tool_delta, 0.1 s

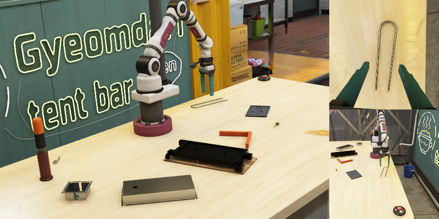R 166 685 2322, 0 100 -1, -49 1 87, 62. Camera 748, -2 31 95, 100 7 0

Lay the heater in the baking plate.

R500500502500500500500
